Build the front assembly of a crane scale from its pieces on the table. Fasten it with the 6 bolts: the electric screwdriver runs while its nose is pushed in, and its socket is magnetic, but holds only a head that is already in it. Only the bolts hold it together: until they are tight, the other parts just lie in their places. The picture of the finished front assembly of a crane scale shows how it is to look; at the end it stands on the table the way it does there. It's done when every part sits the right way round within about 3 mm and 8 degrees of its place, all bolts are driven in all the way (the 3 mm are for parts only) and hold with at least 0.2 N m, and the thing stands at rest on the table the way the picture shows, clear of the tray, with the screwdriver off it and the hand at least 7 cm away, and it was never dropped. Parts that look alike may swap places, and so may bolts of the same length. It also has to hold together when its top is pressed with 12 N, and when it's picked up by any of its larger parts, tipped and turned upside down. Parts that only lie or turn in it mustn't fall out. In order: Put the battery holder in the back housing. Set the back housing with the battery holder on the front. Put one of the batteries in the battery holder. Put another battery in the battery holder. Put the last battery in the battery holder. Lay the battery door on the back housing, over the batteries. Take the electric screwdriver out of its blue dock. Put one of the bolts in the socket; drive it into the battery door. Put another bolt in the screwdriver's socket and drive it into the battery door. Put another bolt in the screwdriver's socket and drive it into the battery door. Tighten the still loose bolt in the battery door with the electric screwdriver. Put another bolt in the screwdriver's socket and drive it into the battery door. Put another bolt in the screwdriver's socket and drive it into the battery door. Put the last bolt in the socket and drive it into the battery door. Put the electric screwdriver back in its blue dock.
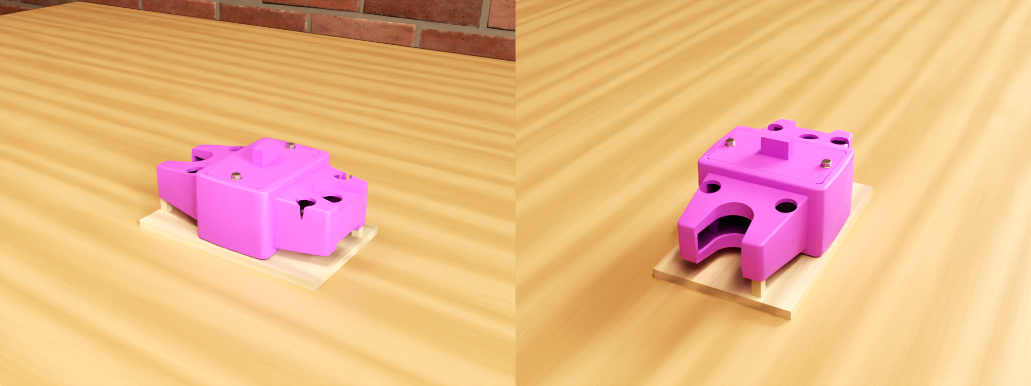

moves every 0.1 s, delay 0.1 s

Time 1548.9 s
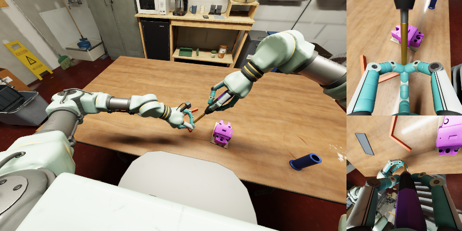C551 R539584333451587499540522411025t500483645i520513646m483511645e618547286 L522616332579561505535462414000t500508632i506496632m493496632e405576328

R499498499507489500500t503520489 Lt500497498i496504496m505502497
R500497499503494500500t503520489
R500496499t503520489
R501495499t503520489
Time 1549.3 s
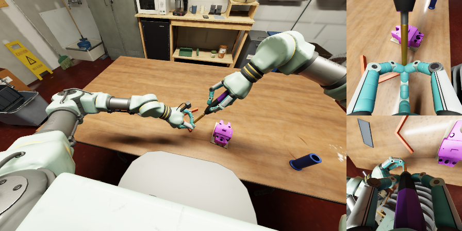C551 R538584333451587500555531422025t500483645i520513646m483511645e618547286 L522616332579561505535462414000t500508632i506496632m493496632e405576328

Rt503520489
Rt503520489
Rt503520489
Rt503520489
Rt503520489
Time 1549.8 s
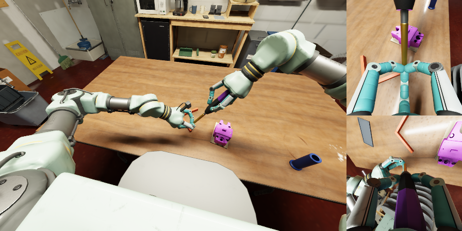C551 R539583333451587500555531423025t500483645i520513646m483511645e618546286 L522616332579561505535462414000t500508632i507496632m493497632e405576328

Rt503520489
Rt503520489
Rt503520489
Rt503520489
Rt503520489
R500496499t503520489
R501494499t503520489
R502492498t503520489
R503492497t503520489
R503491496t503520489
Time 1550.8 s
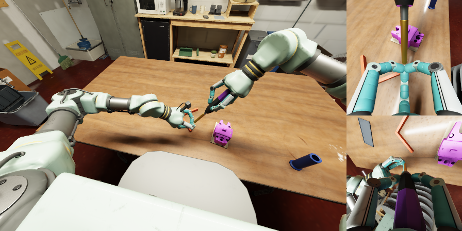C551 R539582333451587500555531423025t500483645i520513646m483511645e618546286 L522616332579561505535462414000t500508632i507496632m493497632e405576328

R503491495t503520489 Li496503497
R502492496t503520489 L500499499t500496497i495503496m506503496
R499499499t503520489 Li494503495
Rt503520489 Lt500495497i493504495m507503495
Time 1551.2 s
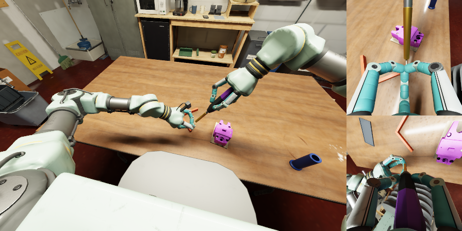C551 R540580332451587500555531423025t500483645i520513646m483511645e619544285 L522616332579561505535462414000t500508632i506496632m493497632e405576328

R499501500t503520489 Li493504494m508504494
Rt503520489 Lt500494496i492505494m509504494
Rt503520489i465480473 Li492505493m510505493
Rt503520489 L500498498t500493495i491506492
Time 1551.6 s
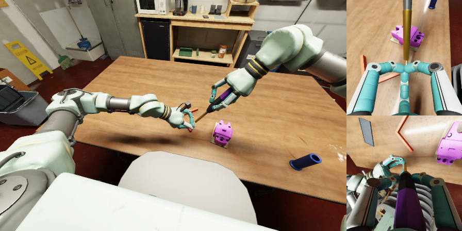C551 R540581332451587500555531423025t500483645i520513646m483511645e619545285 L522616332579561505535462414000t500508632i506496632m493497632e405576328

Rt503520489 Li490506492m511505492
Rt503520489 Lt500492494m512506491
Rt503520489 Li490506491
Rt503520489 Lt500492494i489506491m512506490
Rt503520489 Lt500491494i489507490m513507490
Rt503520489 Li488507490m513507489
Rt503520489 Lt500490493i487507489m514507488
Rt503520489 Lm515508488
Rt503520489 Lt500490492i486508487m515508487
Rt503520489 Lt500489492i485509487m516509486
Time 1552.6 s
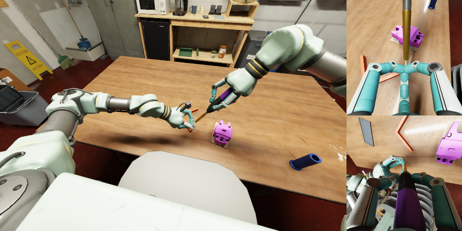C551 R540581332451587500555531423025t500483645i521513646m483511645e619545285 L522616332579561505535462414000t500506632i505497632m494497632e405576328

Rt503520489 Li485509486
Rt503520489 Lt500488491i484509485m517509485
Rt503520489 Lm518510484
Rt503520489 Lt500487490i483510484
Rt503520489 Li482510483m519510483
Rt503520489 Lt500486489m519511482
Rt503520489 Li481511482m520511481
Rt503520489 Lt500485488i481511481m520511480
Rt503520489 Li480512480m521512480
Rt503520489 Lt500484487i480512479m521512479
Rt503520489 Li479512479m522512478
Rt503520489 Lt500484486i479512478
Rt503520489
Rt503520489
Rt503520489
Rt503520489
Rt503520489
Rt503520489
Rt503520489
Rt503520489
Rt503520489
Rt503520489
Rt503520489
Rt503520489
Rt503520489
Rt503520489
Rt503520489
Rt503520489
Rt503520489
Rt503520489
Rt503520489
Rt503520489
Rt503520489
Rt503520489
Rt503520489
Rt503520489
Rt503520489
Rt503520489
Rt503520489
Rt503520489
Rt503520489
Rt503520489
Rt503520489
Rt503520489
Rt503520489
Rt503520489
Rt503520489
Rt503520489
Rt503520489
Rt503520489
Rt503520489i464481472
Rt503520489
Rt503520489
Rt503520489
Rt503520489
Rt503520489
Rt503520489
Rt503520489
Rt503520489
Rt503520489
Rt503520489
Rt503520489
Rt503520489
Rt503520489
Rt503520489
Rt503520489
Rt503520489
Rt503520489
Rt503520489
Rt503520489
Rt503520489
Rt503520489
Rt503520489
Rt503520489
Rt503520489
Rt503520489 Lt500486488i481511481m520511481
Rt503520489 Lt500494495i490506491m511506491
Rt503520489 Lt500503500i501500499m500499499
Rt503520489 Lt500505501i505497501m496497501
Rt503520489m531489480 Li504497501
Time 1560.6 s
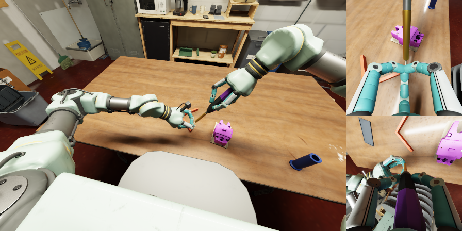C551 R540581332451587500555531423025t500483645i520513646m483511645e619545285 L522616332579561505535462414000t500507632i505497632m494497632e405576328

Rt503520489 Lt500501501i502498501m499499500
Rt503520489i465480473 Lt500505500i504497500m496498500
Rt503520489 Li504498500
Rt503520489 Lt500504500
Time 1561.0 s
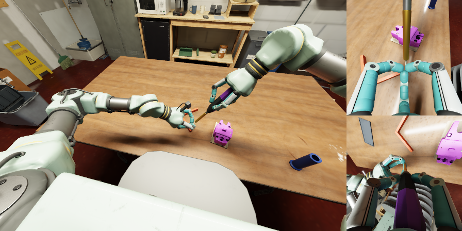C551 R540581332451587500555531423025t500483645i520513646m483511645e619545285 L522616332579561505535462414005t500511633i509494632m491495633e405576328

Rt503520489 Lt500501500i501500500m499499500
Rt503520489 L498499499t500501500i501499500m499499500
Rt503520489 L496499498
R500497499t503520489 L493500498
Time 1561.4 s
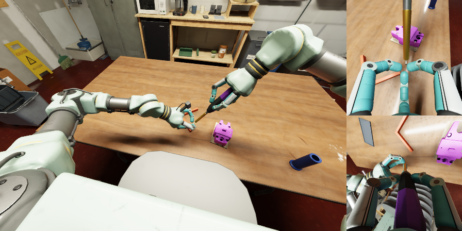C551 R540581332451587500555531423025t500483645i521513646m483511645e619545285 L521616332579561505535463414013t500515632i512493632m488493632e405576328

R500496499t503520489 L490501498499499500500
R501495499t503520489 L492501497494495500500
R502494499t503520489 L497500495489491500500
R504492499500500499500t503520489 L505498493482486500500
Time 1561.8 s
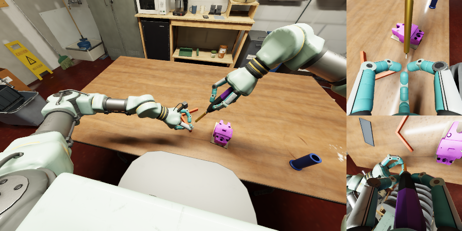C551 R540580332451587500555531423025t500483645i521513646m483511645e619544285 L518616332579562506538459417014t500515632i513492632m487492633e402576327

R505492499500501498500t503520489 L511496491477481500500
R507492499500501496500t503520489i464481472 L515495490474477501500
R508493500500501493500t503520489 L516495490472476501500
R510494501500502489500t503520489 L516496490472475500500
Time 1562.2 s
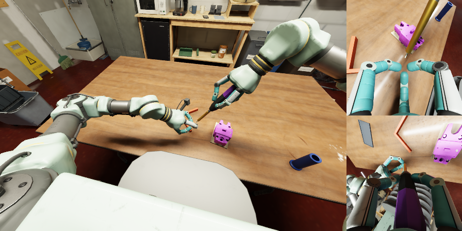C551 R542578332454589500556529422025t500483645i521513646m483511645e619542285 L522615329576564506556439444014t500515632i513492632m487492633e406581327

R511495502499503486500t503520489 L516497490472474500500
R513497502499504483500t503520489 L516498489472474500500
R515498501499504481500t503520489 L516497489471473500500
R516499500500504481500t503520489 L516497490471473500500e527516502
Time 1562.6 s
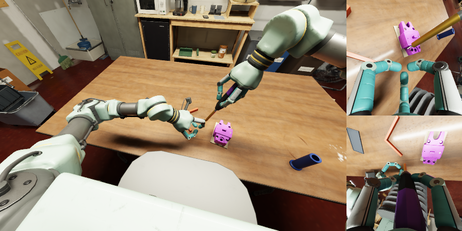C551 R548578333474597500557515419025t500483645i520513646m483511645e615533287 L529615325574567507568426497014t500515632i513492632m487492633e418590328

R515500501500504481500t503520489 L516498490472473500500
R513502502500504483500t503520489 L517499491473473500500
R510504502500503486500t503520489 L517501490474473500500
R507507501500502490500t503520489 L517502491475473500500
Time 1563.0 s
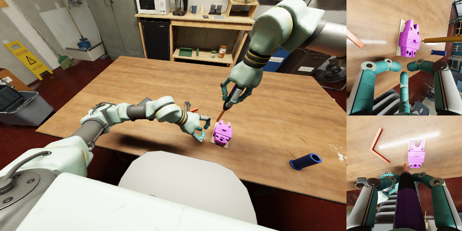C551 R554579334494600500555504417025t500483645i520513646m483511645e611527288 L534614322571570507562433540014t500515632i513492632m487492633e425594328

R504510499500501493500t503520489 L517504492476474500500
R502510499501501496500t503520489 L517504493479477500500
R501508498t503520489 L518506494483482500500
R500505499t503520489 L517506496489488500500
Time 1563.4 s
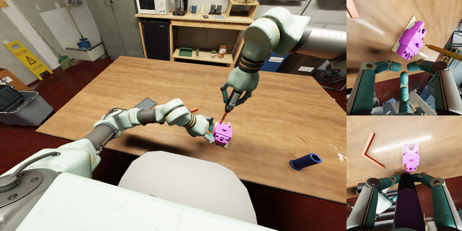C551 R556583335502600501554500416025t500483645i520513646m483511645e609526290 L542617319568573508542452577014t500515632i513492632m487492633e438602325

R500503499t503520489 L515505498
Rt503520489 L509503499498498500500
R499499499t503520489 L504501499
Rt503520489
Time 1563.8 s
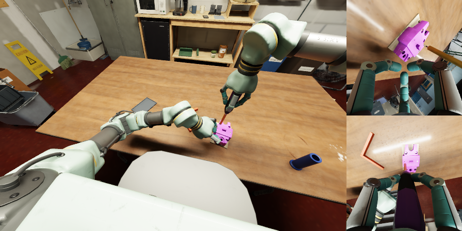C551 R558583334502600501555500417025t500483645i520513646m483511645e612525290 L548617318567573509536457582014t500515632i513492632m487492633e445602322

Rt503520489
Rt503520489
Rt503520489
Rt503520489
Rt503520489
Rt503520489
Rt503520489 Lt500497503i500500497m500500497
Rt503520489 Lt500492508i502499493m499500491
Rt503520489 Lt500489511i499501480m500500482
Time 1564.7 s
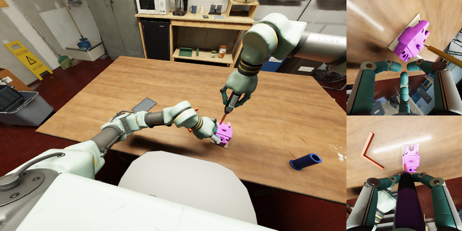C551 R558583334502600501555500417025t500483645i520513646m483511645e612525290 L548617318568573509536457582013t500514634i513492631m487493631e445602321

Rt503520489 Lt500490511i502499482m497498483
Rt503520489 Lt500491506i502499484m496498485
Rt503520489 Li504498493m497498492
Rt503520489 Lt500496500i503498497m498499497
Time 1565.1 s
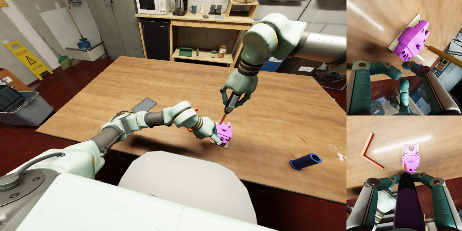C551 R558583334502600501555500417025t500483645i520513646m483511645e612525290 L548617318568573509536457582007t500502647i514492610m485492611e445602321

Rt503520489 Lt500499500m499499499
Rt503520489
Rt503520489
Rt503520489
Rt503520489
Rt503520489
Rt503520489
Rt503520489
Rt503520489
Rt503520489
Rt503520489
Rt503520489
Rt503520489
Rt503520489
Rt503520489
Rt503520489
Rt503520489
Rt503520489
Rt503520489
Rt503520489
Rt503520489
Rt503520489
Rt503520489m530488481
Rt503520489
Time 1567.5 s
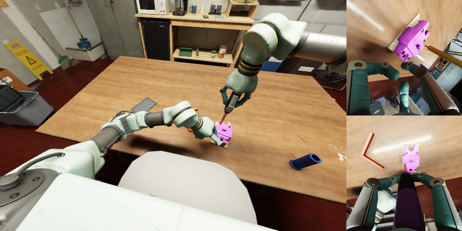C551 R558583334502600501555500417025t500483645i520513646m483511645e612525290 L548617318567573509536457582009t500500646i516490609m484490609e445602321

Rt503520489
Rt503520489i465480473
Rt503520489
Rt503520489
Rt503520489m531490481
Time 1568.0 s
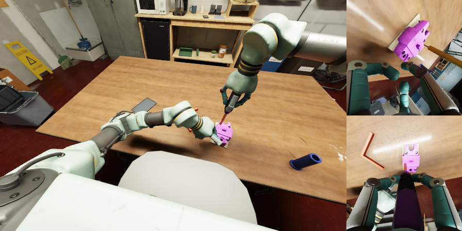C551 R558583334502600501555500417025t500482645i520514645m482510645e612525290 L548617318568573509536457582009t500500646i516490609m484490609e445602321

Rt503520489
Rt502520489
Rt502520489
Rt502520489
Rt502520489i466479473
Rt502520489
Rt502520489
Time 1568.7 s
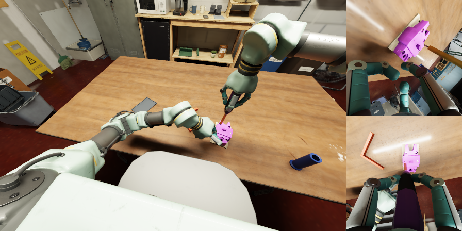C551 R558583334502600501555500417025t500482645i520513645m482510645e612525290 L548617318567573509536457582009t500500646i516490609m484490609e445602321

Rt502520489
Rt502520489i465480473
Rt502520489
Rt502520489
Rt502520489
Rt502520489
Rt502520489
Rt502520488
Rt502520488
Rt502520488
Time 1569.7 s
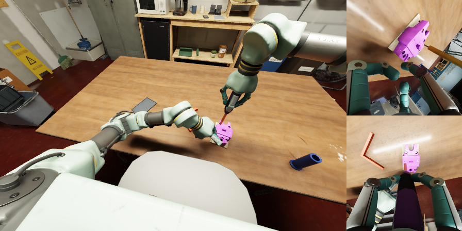C551 R558583334502600501555500417025t500482645i520513645m483511645e612525290 L548617318567573509536457582009t500500646i516490609m484490609e445602321

Rt502520489
Rt502520489
Rt502520489
Rt502520489
Rt502520489
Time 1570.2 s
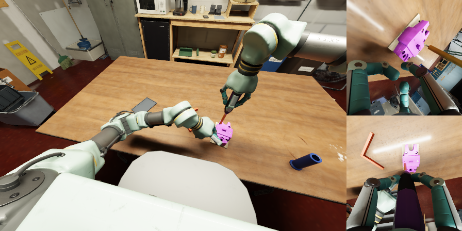C551 R558583334502600501555500417025t500482645i520513645m483511645e612525290 L548617318568573509536457582009t500500646i516490609m484490609e445602321

Rt502520489
Rt502520489
Rt502520489
Rt502520489
Rt502520489
Rt502520489
Rt502520489
Rt502520489m531490480
Rt502520489
Rt502520489
Rt502520489
Rt502520489
Rt502520489
Rt502520489
Rt502520489
Rt502520489
Rt502520489
Rt502520489
Rt502520489
Rt502520489
Rt502520489
Rt502520489
Rt502520489
Rt502520489
Rt502520489
Rt502520489
Rt502520489
Rt502520489
Rt502520489
Rt502520489
Rt502520489
Rt502520489
Rt502520489
Rt502520489
Rt502520489
Rt502520489
Rt502520489
Rt502520489
Rt502520489
Rt502520489
Rt502520489
Rt502520489
Rt502520489
Rt502520489
Rt502520489
Rt502520489
Rt502520489
Rt502520489
Rt502520489
Rt502520489
Rt502520489
Rt502520489
Rt502520489
Rt502520489
Rt502520490
Rt502520490
Rt502520489
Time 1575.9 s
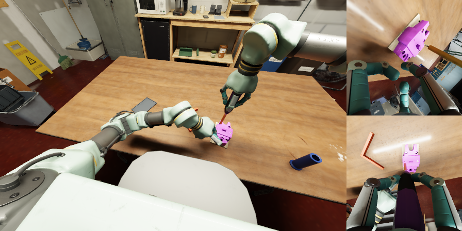C551 R558583334502600501555500417025t500482645i520513645m483511645e612525290 L548617318568573509536457582009t500500646i516490609m484490609e445602321

Rt502520489
Rt502520489
Rt502520489
Rt502520489
Rt502520489
Rt502520489
Rt502520489
Rt502520489
Rt502521489
Rt502521489
Rt502521489
Rt502520489i465480474
Rt502520489
Rt502521489
Rt502521489
Rt502521489
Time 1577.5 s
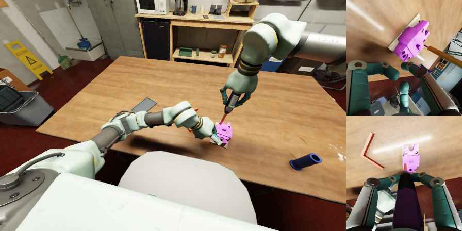C551 R558583334502600501555500417025t500482646i521513645m483511645e612525290 L548617318567573509536457582009t500500646i516490609m484490609e445602321

Rt502521489
Rt502521489
Rt502521489
Rt502521489
Rt502521489m531489480
Rt502521489
Rt502521489
Rt502521489
Rt502521489
Rt502521488
Rt502521488
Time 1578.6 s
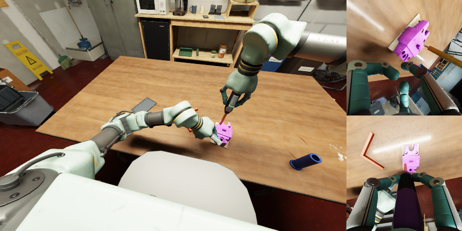C551 R558583334502600501555500417025t500482646i521513645m483511645e612525290 L548617318568573509536457582009t500500646i516490609m484490609e445602321

Rt502521489
Rt502521489
Rt502521489
Rt502521489
Rt502521488
Rt502521488
Rt502521488
Rt502521489
Rt502521489
Rt502521489
Rt502521488
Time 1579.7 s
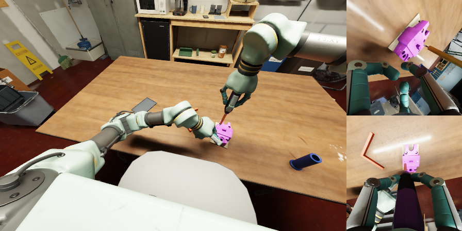C551 R558583334502600501555500417025t500482646i521513645m483511645e612525290 L548617318567573509536457582009t500500646i516490609m484490609e445602321

R499499499t502521488
R499501499t502521488
R499503499t502521488
R499504499t502521489
R499504499t502521489
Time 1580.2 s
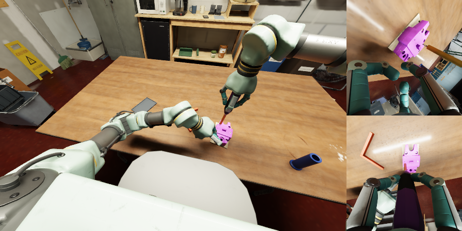C551 R558584334502600501555500417025t500482645i521513645m483511645e613526291 L548617318568573509536457582009t500500646i516490609m484490609e445602321

R499503499t502521489
R499503499t503521488i465481474
R498504498t503521488
R499505498t503521488
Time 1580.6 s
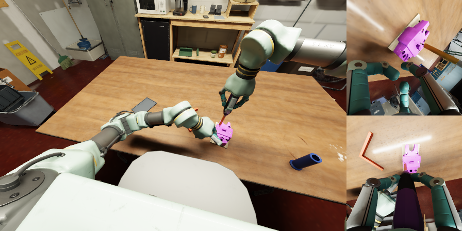C551 R558586334502600501555500417025t500482645i521513645m483511645e613527291 L548617318567573509536457582009t500500646i516490609m484490609e445602321

R499504499t503521488
R499504499t502521489
R498504499t502521489
R498503499t503521489
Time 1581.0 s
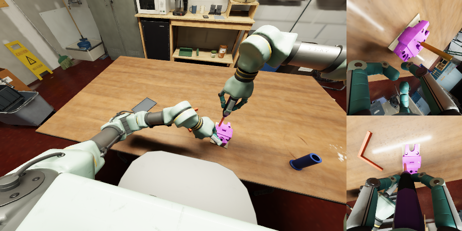C551 R558589334502600501555500417025t500482645i520513645m483511645e613529291 L548617318567573509536457582009t500500646i516490609m484490609e445602321

R499501499t503521489
R499500499t503521488
R499501499t503521488
R499502498t503521488
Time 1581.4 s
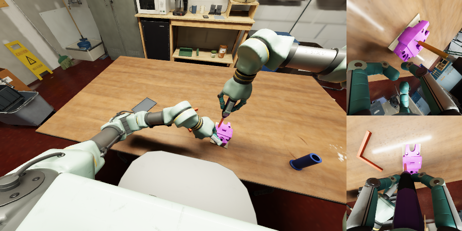C551 R557590334502600501555500417025t500482645i520513645m483511645e613530291 L548617318568573509536457582009t500500646i516490609m484490609e445602321

R499503498t503521488
R499503498t502521489
R499502499t502521489
R499500499t503521489
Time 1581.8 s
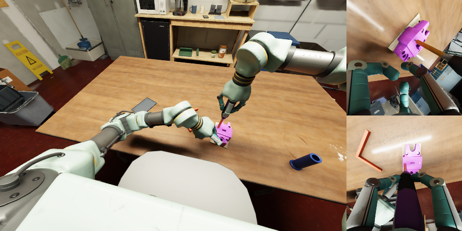C551 R557592334502600501555500417025t500482645i520513645m483511645e613531292 L548617318567573509536457582009t500500646i516490609m484490609e445602321

R499497499t503521488
Rt503521488
Rt503521489
R499498499t502521489
Rt502521489
Rt503521488
Rt503521488
Rt502521488
Rt502521488
Rt502521489
Rt502520489
Rt502520489
Rt502521488
Rt502521488
Rt502521489
Rt502520489
Rt502520489
Rt502521488
Rt502521488
Rt502521489
Rt502520489
Rt502521489
Rt502521488
Rt502521488
Rt502521488
Rt502521489
Rt502520489
Rt502520489
Rt502521488
Rt502521488
Rt502521489
Rt502521489
Rt502521489
Rt502521489
Rt502521488i466480474
Rt502521488
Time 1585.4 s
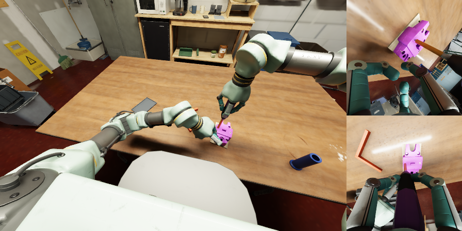C551 R557592334502600501555500417025t500482645i520513645m483511645e613531292 L548617318568573509536457582009t500500646i516490609m484490609e445602321

Rt502521488
Rt502521488
Rt502521489
Rt502521489
Rt502521489
Rt502521489
Rt502521488
Rt503521488
Rt503521489
Rt502521489
Rt503521489
Rt503521489
Rt503521488
Rt503521488
Rt503521488
Rt503521489
Rt503521489
Rt503521489
Rt503521488
Rt503521488
Rt503521488
Rt503521489
Rt503521489
Rt503521489
Rt503521488
Rt503521488
Rt503521488
Rt503521488i465481474
Rt503521489m531488480
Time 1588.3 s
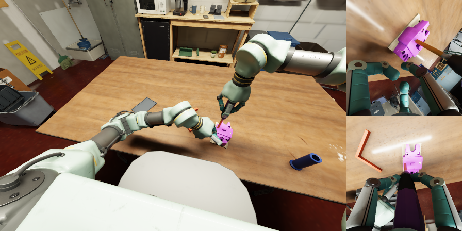C551 R557592334502600501555500417025t500482645i521513645m483511645e613531292 L548617318568573509536457582009t500500646i516490609m484490609e445602321

Rt503521489
Rt503521488
Rt503521488
Rt503521488
Rt503521489
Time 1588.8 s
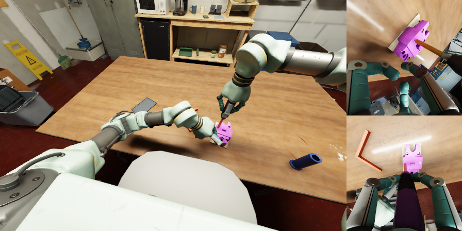C551 R557592334502600501555500417025t500482645i520513645m483511645e613531292 L548617318568573509536457582009t500500646i516490609m484490609e445602321

Rt503521489
Rt503521489
Rt503521488
Rt503521488
Rt503521488
Rt503521489
Rt503521489
Rt503521489
Rt503521488
Rt503521488
Rt503521488
Rt503521489
Rt503521489
Rt502517491i469482479m528491483
Rt502512494i476486485m523495488
Rt501508496i481489489m517496492
Rt501506497i484491492m513497494
Rt501504498i486493494m509497496
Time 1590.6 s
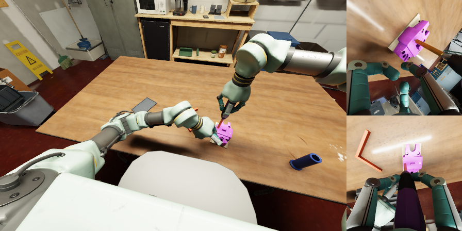C551 R557592334502600501555500417027t500482645i522512646m483512645e613531292 L548617318568573509536457582009t500500646i516490609m484490609e445602321

Rt501503499i488495496m507497497
Rt501503499i490496496m506498498
Rt501503499i491496497m505498498
Rt501502499i492496497m505499498
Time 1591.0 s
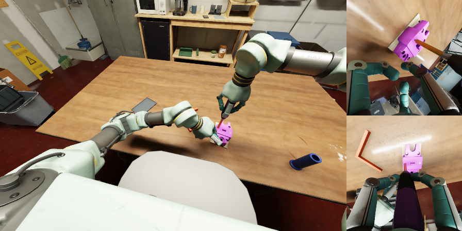C551 R555594334502600501554500416028t500480646i522513646m482511646e610533291 L546619319568573508538457582009t500500646i516490609m484490609e443604324

Ri492497497m505499498
Ri493497497m505499498
Rt500504499i490495496m506498498
R499503499t501505498i488494495m508498497
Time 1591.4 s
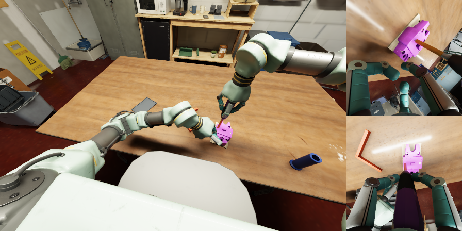C551 R555594335502600501554500416028t500480646i522513646m482511646e610533291 L546619319568573508538457582009t500500646i516490609m484490609e443604324

R500507499
R500511499i489494496
R501513499i490495497m508498497
R501514499
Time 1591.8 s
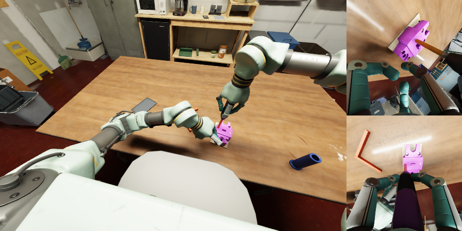C551 R555596335502600502554500416027t500481646i521513645m482510645e611534292 L546619319568573508538456582009t500500646i516490609m484490609e443604325

R502516498t500505498i492495497m507496497
R502517498
R503518498
hold
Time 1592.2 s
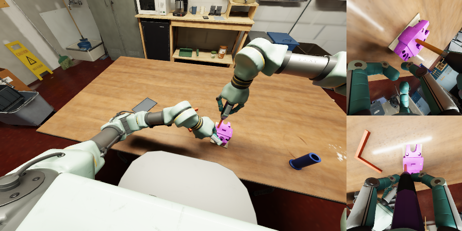C551 R556598333502600502554501416027t500481645i521513645m482510644e611536290 L547620317568573508538456582009t500500646i516490609m484490609e444606322

R503518498
R504518498
hold
hold
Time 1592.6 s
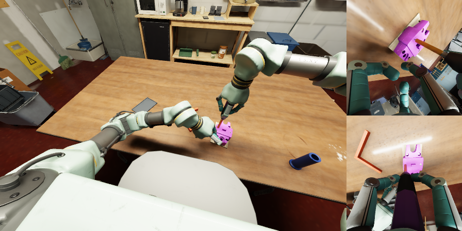C551 R556598333502600502554501416027t500481645i521513645m482510644e612536290 L547620317568573508538456582009t500500646i516490609m484490609e444606322

R503518498
hold
hold
hold
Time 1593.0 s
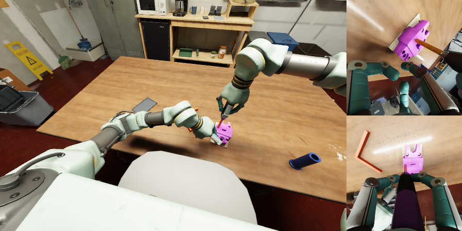C551 R556598333501600502554501416027t500481645i521513645m481510644e612537290 L547620317568573508538456582009t500500646i516490609m484490609e444606322

hold
hold
hold
Rt500509496i487492495m513493495
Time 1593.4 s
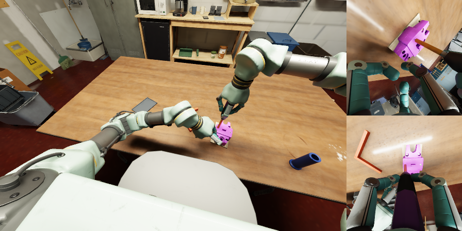C551 R556598333501600502554501416027t500481645i521513645m481510644e612537290 L547620317568573508538456582009t500500646i516490609m484490609e444606322

R503518497t500516493i479487490m521489490
R503519497t500518491i476485487m524487487
Rt500518491i476485487
R502519498498500499500
